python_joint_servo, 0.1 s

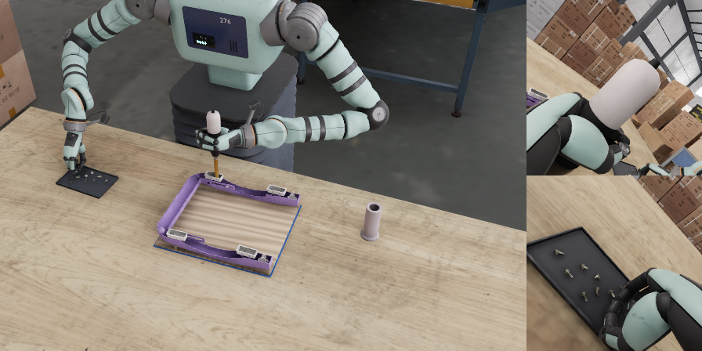R joints 8 57 -23 118 52 -71 61, 409 -304 9, -8 5 -100, 100 4 -8, 0, tips 15 33 91, 17 43 91, 6 37 54. L joints 3 47 -38 133 17 -6 109, 335 49 184, 1 -100 1, -100 0 3, 0, tips 13 -31 102, 17 -37 103, 4 -35 101. Torso joints 240. Base. Camera 1477 688 1132, -71 -28 -64, -37 93 1
right.servo_j([0.135, 0.999, -0.403, 2.058, 0.905, -1.245, 1.071])
right.gripper.move(0.000)
right.move_thumb(0.015, 0.033, 0.091)
right.move_index(0.017, 0.043, 0.091)
right.move_middle(0.006, 0.037, 0.054)
left.servo_j([0.044, 0.823, -0.655, 2.313, 0.302, -0.104, 1.910])
left.gripper.move(0.000)
left.move_thumb(0.013, -0.031, 0.102)
left.move_index(0.017, -0.037, 0.103)
left.move_middle(0.004, -0.035, 0.101)
torso.move(0.240)
base.move(0.000, 0.000, 0.000)

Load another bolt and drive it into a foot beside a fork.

right.servo_j([0.135, 1.004, -0.400, 2.066, 0.911, -1.251, 1.076])
right.move_thumb(0.016, 0.044, 0.084)
right.move_index(0.018, 0.033, 0.083)
right.move_middle(0.006, 0.038, 0.053)
left.servo_j([0.042, 0.821, -0.656, 2.309, 0.300, -0.097, 1.909])
left.move_thumb(0.018, -0.048, 0.096)
left.move_index(0.014, -0.016, 0.089)
